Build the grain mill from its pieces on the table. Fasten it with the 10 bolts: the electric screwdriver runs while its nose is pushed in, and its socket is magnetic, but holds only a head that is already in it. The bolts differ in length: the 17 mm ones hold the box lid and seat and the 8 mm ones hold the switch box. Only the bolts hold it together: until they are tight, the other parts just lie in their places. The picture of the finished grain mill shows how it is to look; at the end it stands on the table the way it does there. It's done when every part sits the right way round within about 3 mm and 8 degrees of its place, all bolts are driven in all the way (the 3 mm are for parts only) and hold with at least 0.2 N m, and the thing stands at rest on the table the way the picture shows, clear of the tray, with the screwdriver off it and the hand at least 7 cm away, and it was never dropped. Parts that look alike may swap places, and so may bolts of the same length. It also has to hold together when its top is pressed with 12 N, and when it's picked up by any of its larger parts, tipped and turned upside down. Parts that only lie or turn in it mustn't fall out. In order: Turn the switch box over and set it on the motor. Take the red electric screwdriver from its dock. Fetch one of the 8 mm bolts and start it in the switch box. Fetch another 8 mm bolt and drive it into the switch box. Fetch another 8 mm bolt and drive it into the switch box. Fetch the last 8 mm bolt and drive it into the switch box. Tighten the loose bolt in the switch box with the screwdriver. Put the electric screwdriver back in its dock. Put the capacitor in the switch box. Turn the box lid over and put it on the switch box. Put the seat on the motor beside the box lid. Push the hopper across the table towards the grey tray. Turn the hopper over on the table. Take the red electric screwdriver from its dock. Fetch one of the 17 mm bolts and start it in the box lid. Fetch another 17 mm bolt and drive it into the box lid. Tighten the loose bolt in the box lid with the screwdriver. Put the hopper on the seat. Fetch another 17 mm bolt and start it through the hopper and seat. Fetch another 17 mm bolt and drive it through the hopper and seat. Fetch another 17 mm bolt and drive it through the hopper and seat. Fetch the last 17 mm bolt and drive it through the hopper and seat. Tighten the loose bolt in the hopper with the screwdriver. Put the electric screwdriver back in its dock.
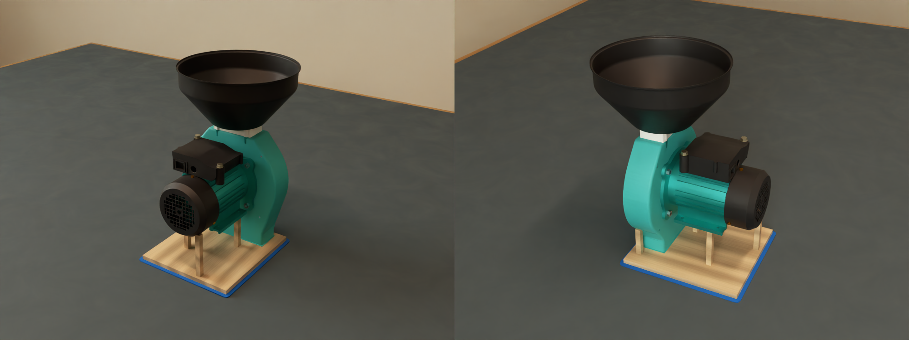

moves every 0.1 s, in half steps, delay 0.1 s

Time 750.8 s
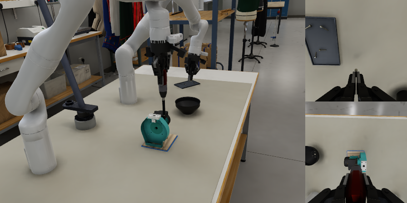C523 R506579489500600500459500409030e450497433 L551629635480597486546497411002e531503597

L493488416471552509500
L493490417468550508500
L495490417468550506500
L494488415467550504500
L494486415464548503500e510510498
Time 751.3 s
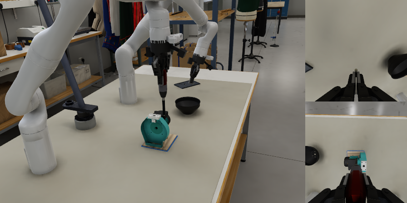C523 R506579489500600500459500409030e450497433 L549625611462589474496471404002e532504597

L493486417463546501500
L492486418461544502500
L492488418461544500500
L489490417458542499500
L491490416456540500500
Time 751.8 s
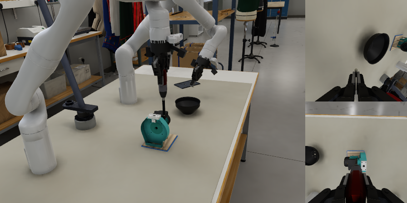C523 R506579489500600500459500409030e450497433 L548622592450580466463445425002e535506597

L493486417455540498500
L486488421454538496500e520524500
L478488427454536495500
L463490433452534495500
L450490439451534494500
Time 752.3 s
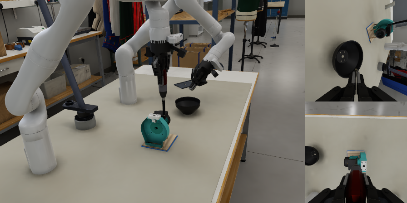C523 R506579489500600500459500409030e450497433 L545619571437565457441425471002e540512597

L438490445450530492500
L432488447450528492500
L432486452448528493500
L431486450448526491500
L432488452448524491500e510514513
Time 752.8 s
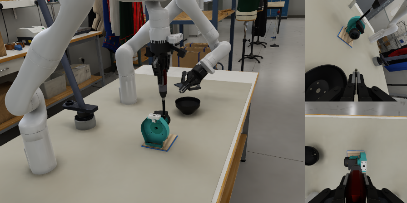C523 R506579489500600500459500409030e450497433 L529617556428549451435428524002e542514602

L433488453447522489500
L433488453445520490500
L435486453445518490500
L433486453444516488500e526540539
L433488453444512488500
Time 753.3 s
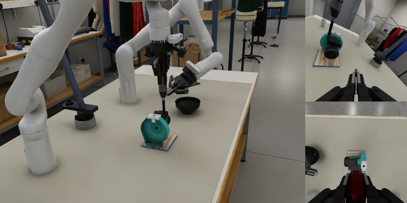C523 R506579489500600500459500409030e450497433 L512614543421530446439458567002e546519606

L434490455447510489500
L436490456454508490500
L442496458468504492500
L448500462480502496500
L459504472
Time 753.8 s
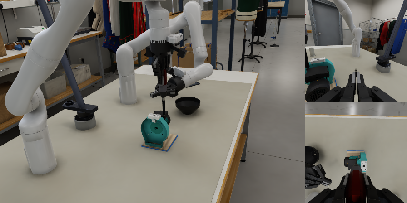C523 R506579489500600500459500409030e450497433 L495612530418513444443497582002e552531611

L472504482
hold
L497502497
L500500500500500500500
hold
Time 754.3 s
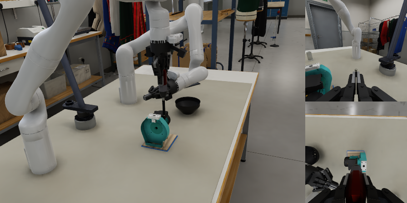C523 R506579489500600500459500409030e450497433 L489612526418512444444501583002e554533609

hold
hold
hold
hold
hold
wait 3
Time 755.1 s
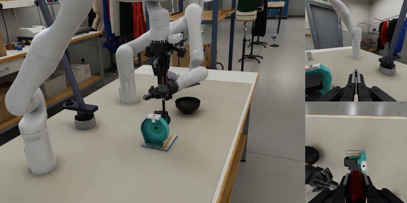C523 R506579489500600500459500409030e450497433 L489612526418512444444501583002e554533609

hold
hold
hold
hold
hold
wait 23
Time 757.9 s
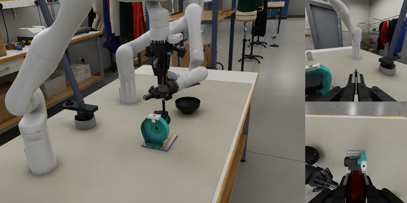C523 R506579489500600500459500409030e450497433 L489612526418512444444501583002e554533609

hold
hold
hold
hold
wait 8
R500494500
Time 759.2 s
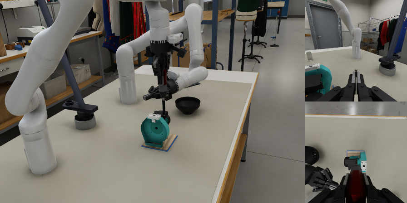C523 R506579489500600500459500409030e450497433 L489612526418512444444501583002e554533609

R500482500
R497468503501502502500
R488462521501510502500
R476468539500522500500
R464470562499532498500e471466557
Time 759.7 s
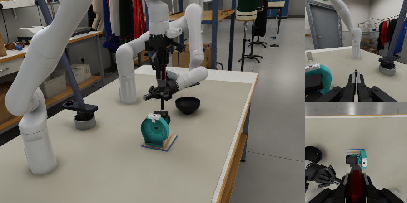C523 R504573492500600501454501411030e449496435 L489612526418512444444501583002e554533609

R457474574498538501500e457456579
R453476580498540501500e449456587
R452476579499540498500e446462584
R452476579499540498500e448470580
R456476577500538500500e457480574
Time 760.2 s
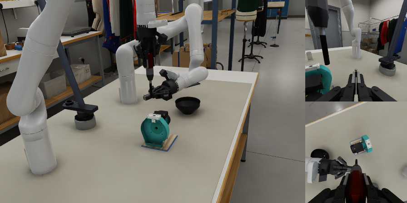C523 R493567512500600500426500433030e438486454 L489612526418512444444501583002e554533609

R467484563500532500500
R476498544502522499500
R487512524503512501500
R493516510
R499510503500502500500
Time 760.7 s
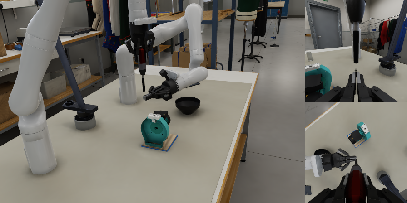C523 R486566524501600501413501450030e432483466 L489612526418512444444501583002e554533609

hold
hold
hold
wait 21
R500500500
R501506497
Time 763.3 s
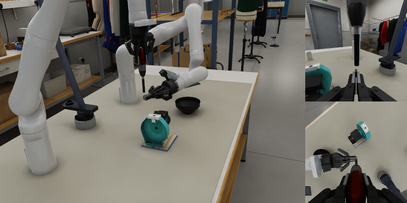C523 R486567524501600501413501451030e432483466 L489612526418512444444501583002e554533609

R500510496
R501510497
R500506500
R498504501
R498504501
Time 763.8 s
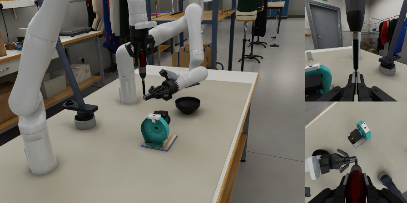C523 R486570524500600501413501451030e433483465 L489612526418512444444501583002e554533609

R498504501
R500504500500492500500
R500500500500466500500e524510480
R500498500500442500500e546520462
R500498500501434502500
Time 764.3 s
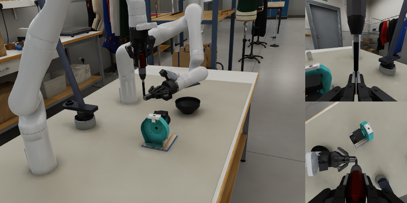C523 R485571524501600500422501437030e434484464 L489612526418512444444501583002e554533609

R502498499501438502500e530516478
R500498500501440502500
R498498501500440500500
R498498501501442502500
R498500501500440500500
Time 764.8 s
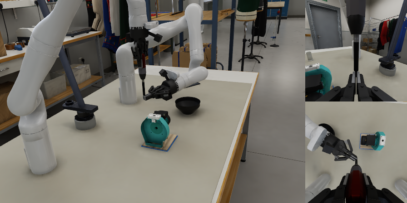C523 R485571524500600501469501405030e442488458 L489612526418512444444501583002e554533609

R498498501501440502500
R498498501501440502500e524516485
R500498500501456502500
R500498500501492502500
R500500500501518502500
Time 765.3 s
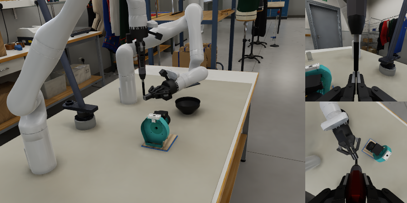C523 R485571524500600500515500401030e446491455 L488612526418512444444501583002e554533609

hold
hold
hold
R500498500501502502500
hold
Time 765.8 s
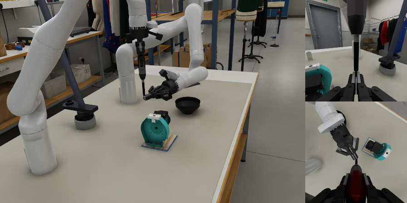C523 R485571524500600500507500400030e446490456 L489612526418512444444501583002e554533609

hold
hold
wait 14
L500500500500500500514
L500500500500500500508
hold
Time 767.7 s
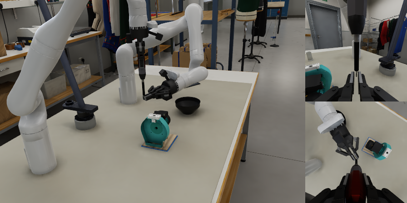C523 R485571524499600501506501400030e446490456 L489612526418512444444501583020e554533609

hold
hold
R500498500
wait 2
R500492500 L506500504
R499480498 L518498511
R503472492499504498500 L533496520501500497500
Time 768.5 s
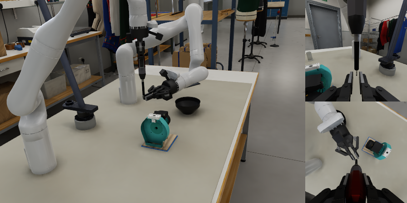C523 R485570524499600501506501400030e446490456 L489612526418512444444501583014e554533609

R511474480499514498500 L548498529506500493500
R522486461500528500500 L559504533516500486500
R535498442500542500500 L567512531527500477500
R543506430500550500500 L571516525536502468506
R544512427500550500500e494498468 L575518525541500464500
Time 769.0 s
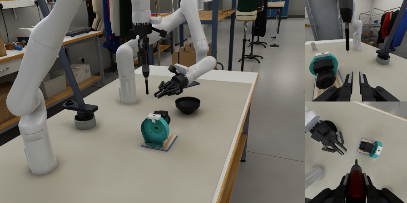C523 R491566515500600500482500402030e442488453 L504613534421530447443496582014e548523612

R535518440500540500500 L577518525542500461500
R517526466500522500500 L576520523544498461500
R505530487500508500500 L575520521543498459500
R499526498 L574520524543498459500e432442436
R499516498 L577518525543498459500
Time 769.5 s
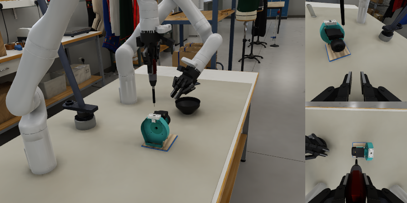C523 R497573504500600501459501409030e442488448 L524618541440572465439486578020e531502600

L577518525542496457500
R500500500 L578520526541494455500
L580520526541496455500
L576520523540496458500
L564520520534496463500
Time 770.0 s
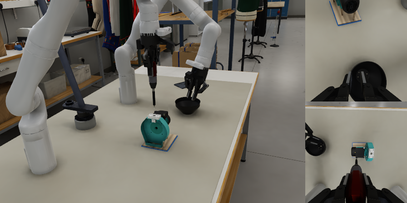C523 R497574504500600501459501409030e442488447 L545622548473596495429483569020e517494585

L546522514524498471500
L524522509512500483500
L503520503506500493500
L498512501
L497506499
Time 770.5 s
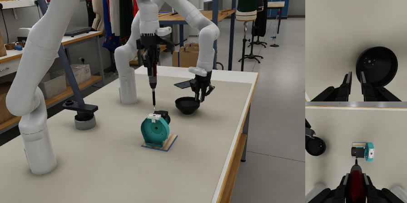C523 R497575504500600501459501409030e442488447 L553626551489599509425486565020e513494574

hold
hold
hold
hold
hold
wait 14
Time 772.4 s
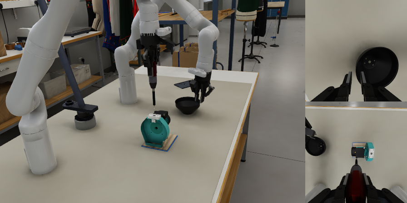C523 R497574504500600501459501409030e442488447 L553627551489599509425486565020e513494574

hold
R501500497
R505506496
R505510496
R503510497
R500504500
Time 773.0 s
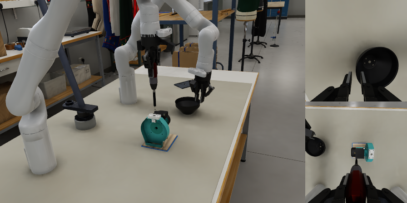C523 R497576503500600501459501409030e442489447 L553627551489599509425486565020e513494574

R500502500
hold
R500502500
hold
R500504500
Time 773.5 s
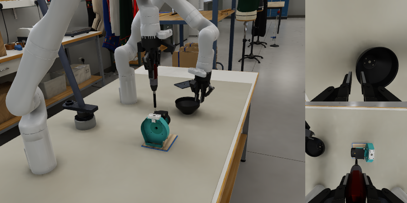C523 R497577503500600501459501409030e443489447 L553627551489599509425486565020e513494574

hold
hold
hold
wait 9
R500502500
R500508500
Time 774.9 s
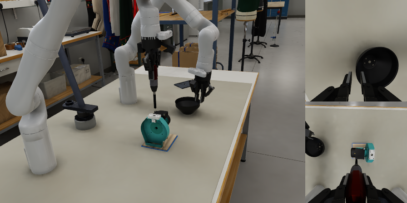C523 R497578503500600501459501409030e443489447 L553627551489599509425486565020e513494574

R500510500
R500506500
R502502499
R500502500
hold
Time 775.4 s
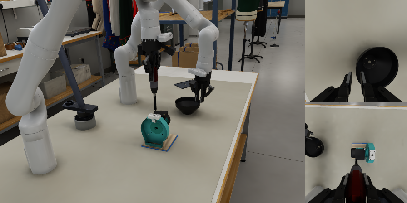C523 R498580503500600501459501409030e443489447 L553627551489599509425486565020e513494574

hold
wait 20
R502504499
R502506499
R502508499
R500510500
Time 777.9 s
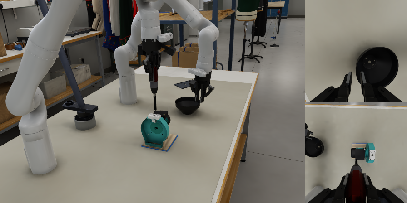C523 R498580503500600501459501409030e443489447 L553627551489599509425486565020e513494574

R500512500
R500512500
R500514500
R500516500
R500518500
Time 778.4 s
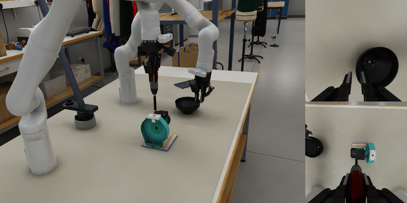C523 R498581504500600501459500409030e444490447 L553627551489599509425486565020e513494574

R500520500
hold
hold
hold
hold
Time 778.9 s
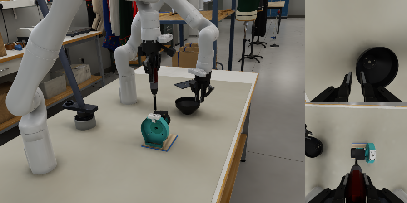C523 R497581504500600500459500409030e444490447 L553627551489599509425486565020e513494574

hold
hold
hold
hold
hold
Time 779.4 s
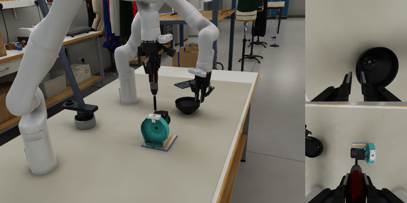C523 R497581504500600500459500409030e444490447 L553627551489599509425486565020e513494574

hold
hold
hold
hold
hold
